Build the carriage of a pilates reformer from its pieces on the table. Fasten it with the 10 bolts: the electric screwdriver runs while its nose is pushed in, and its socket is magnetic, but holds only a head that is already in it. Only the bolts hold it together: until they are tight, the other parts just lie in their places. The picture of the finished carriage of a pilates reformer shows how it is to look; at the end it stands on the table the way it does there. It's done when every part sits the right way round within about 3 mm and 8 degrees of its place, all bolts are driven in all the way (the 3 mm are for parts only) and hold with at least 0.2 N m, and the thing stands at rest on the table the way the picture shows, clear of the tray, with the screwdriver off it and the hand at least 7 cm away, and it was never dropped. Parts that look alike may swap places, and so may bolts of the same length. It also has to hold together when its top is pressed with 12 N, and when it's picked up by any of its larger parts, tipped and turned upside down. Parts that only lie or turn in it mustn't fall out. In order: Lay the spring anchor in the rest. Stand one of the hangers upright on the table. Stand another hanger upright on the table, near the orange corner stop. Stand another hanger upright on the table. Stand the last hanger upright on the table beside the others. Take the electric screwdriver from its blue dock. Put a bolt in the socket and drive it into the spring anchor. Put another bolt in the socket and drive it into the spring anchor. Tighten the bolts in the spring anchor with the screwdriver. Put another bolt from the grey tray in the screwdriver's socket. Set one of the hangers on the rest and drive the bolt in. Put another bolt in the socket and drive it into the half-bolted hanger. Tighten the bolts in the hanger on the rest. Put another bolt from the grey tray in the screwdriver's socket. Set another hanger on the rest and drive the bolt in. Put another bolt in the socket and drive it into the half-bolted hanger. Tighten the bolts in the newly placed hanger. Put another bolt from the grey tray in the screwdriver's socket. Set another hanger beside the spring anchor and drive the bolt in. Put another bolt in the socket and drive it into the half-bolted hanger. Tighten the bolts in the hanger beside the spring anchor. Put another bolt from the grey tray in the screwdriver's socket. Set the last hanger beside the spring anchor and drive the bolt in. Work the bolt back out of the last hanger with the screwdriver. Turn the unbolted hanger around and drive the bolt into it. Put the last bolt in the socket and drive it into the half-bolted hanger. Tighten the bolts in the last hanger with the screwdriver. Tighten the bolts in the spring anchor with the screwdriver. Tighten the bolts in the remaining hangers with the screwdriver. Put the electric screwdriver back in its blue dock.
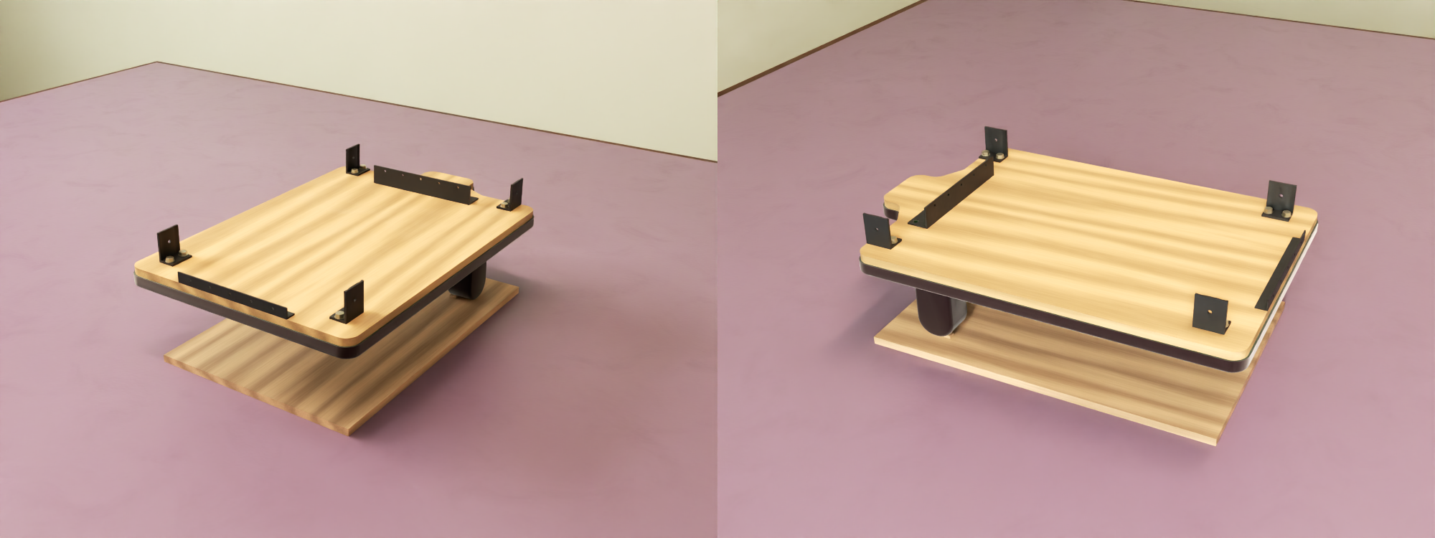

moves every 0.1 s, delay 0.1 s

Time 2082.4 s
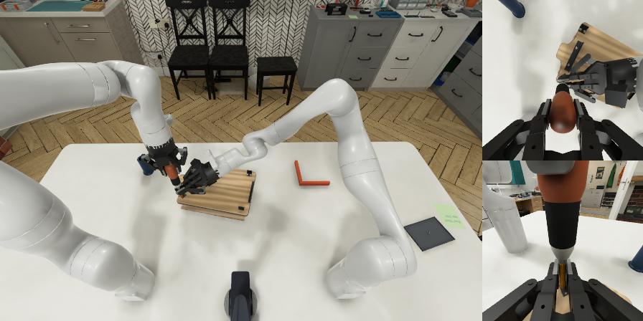C550 R446671356415530456454500589010e570593382 L445642355499600501597500523034e418528289

R499499501501484500500
R499499501500483500500
R499499501500485500500
R499499501500490500500
R499500501500495500500
